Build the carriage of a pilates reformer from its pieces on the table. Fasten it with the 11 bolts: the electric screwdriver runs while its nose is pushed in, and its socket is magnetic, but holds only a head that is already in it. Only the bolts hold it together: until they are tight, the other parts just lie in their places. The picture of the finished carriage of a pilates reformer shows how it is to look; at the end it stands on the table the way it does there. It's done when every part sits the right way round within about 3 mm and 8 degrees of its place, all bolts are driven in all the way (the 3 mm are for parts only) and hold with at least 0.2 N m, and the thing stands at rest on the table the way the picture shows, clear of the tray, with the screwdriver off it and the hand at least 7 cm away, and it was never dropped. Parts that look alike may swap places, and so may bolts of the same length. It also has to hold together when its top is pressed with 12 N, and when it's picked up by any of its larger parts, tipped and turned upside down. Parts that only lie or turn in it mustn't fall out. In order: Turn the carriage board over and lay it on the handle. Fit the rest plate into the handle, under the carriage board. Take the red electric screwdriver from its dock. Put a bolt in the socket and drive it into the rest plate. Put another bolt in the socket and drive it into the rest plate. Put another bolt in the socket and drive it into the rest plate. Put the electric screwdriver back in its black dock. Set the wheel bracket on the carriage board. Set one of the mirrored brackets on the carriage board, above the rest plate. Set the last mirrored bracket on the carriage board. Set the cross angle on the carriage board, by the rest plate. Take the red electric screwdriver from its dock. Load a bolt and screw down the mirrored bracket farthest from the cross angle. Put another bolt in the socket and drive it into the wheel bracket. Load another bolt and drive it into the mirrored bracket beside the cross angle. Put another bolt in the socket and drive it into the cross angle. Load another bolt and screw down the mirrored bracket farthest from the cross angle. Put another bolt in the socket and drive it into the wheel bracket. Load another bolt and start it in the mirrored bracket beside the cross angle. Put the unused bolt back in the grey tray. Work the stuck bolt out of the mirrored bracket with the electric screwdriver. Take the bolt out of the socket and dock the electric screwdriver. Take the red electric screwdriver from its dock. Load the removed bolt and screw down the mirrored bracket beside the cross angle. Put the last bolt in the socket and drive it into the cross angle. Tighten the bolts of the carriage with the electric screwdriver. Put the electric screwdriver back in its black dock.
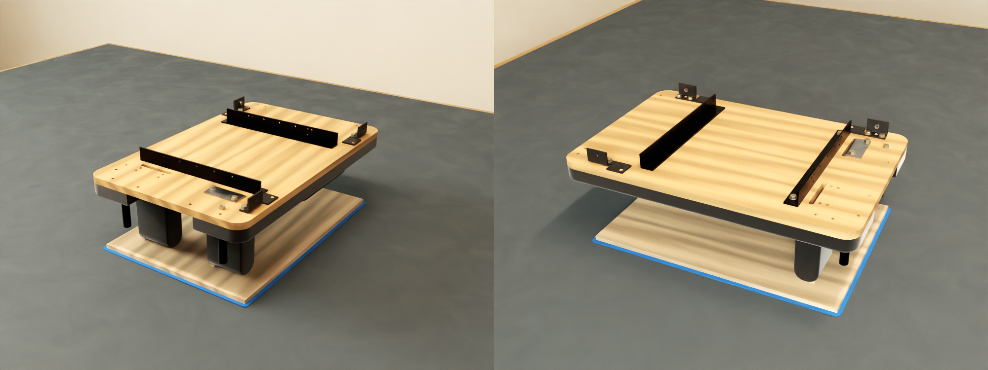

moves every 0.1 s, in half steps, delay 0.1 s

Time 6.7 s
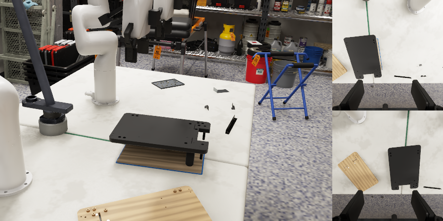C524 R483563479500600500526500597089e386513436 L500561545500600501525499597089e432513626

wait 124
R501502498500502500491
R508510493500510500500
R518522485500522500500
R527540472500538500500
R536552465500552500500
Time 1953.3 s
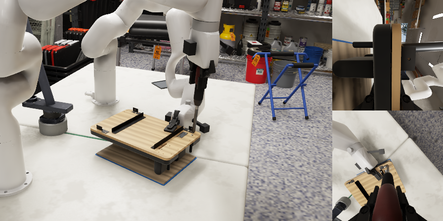C524 R527584493497600506555507417034e430520450 L508632499462501408500400499024e490538587

R511498501502450501500
R510500503502452501500
R509498505503450499500
R509498505503450502500
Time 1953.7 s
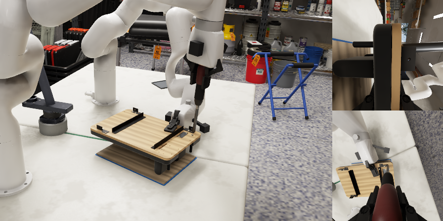C524 R529584494495600503584506446034e433522450 L508632499462501408500400499023e490538587

R509498505505450503500
R508498507505452503500
R507500508503450502500
R505498507502450504500
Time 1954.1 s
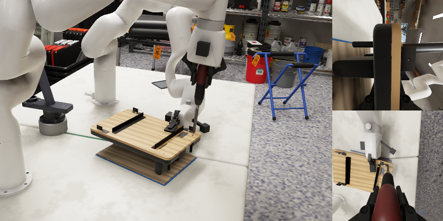C524 R530584494494600502597506476034e436523449 L508632499462501408500400498023e490538587

R505498507502452504500
R505498507503450506500
R503498506503450506500
R499498511502448504500
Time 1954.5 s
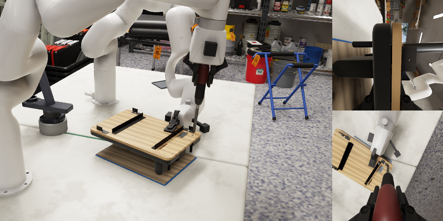C524 R531584496493600499599507511033e440526449 L508632499462501408500400499024e490538587

R497496510501452503500
R496500507502466504500
R497498505
hold
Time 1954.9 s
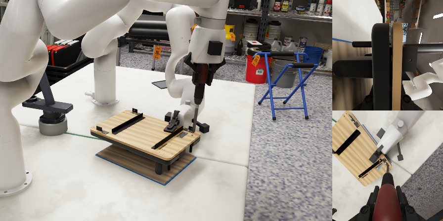C524 R531583497494600499594506535033e440526449 L508632499462502408500400498024e490538587

R498500503
hold
hold
R496498502500496504500
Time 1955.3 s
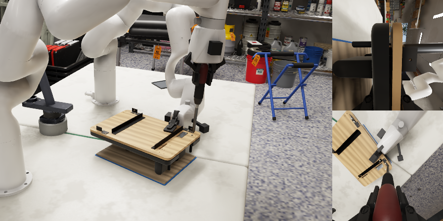C524 R531583497494600498593506535033e440526449 L508632500462501408500400499024e490538587

R498500503500478504500
R496500507500460504500
R496500507500452504500
R496498507500450504500e513510494
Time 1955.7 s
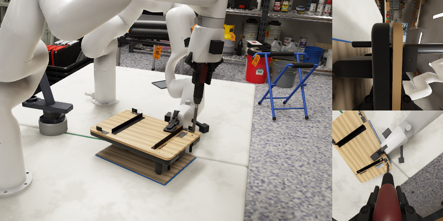C524 R531583498495600496582506557033e440526449 L508632500462502408499400498024e490538587

R496498507500452504500
R495498504500450504500
R494500503500450504500
R493500505500450504500
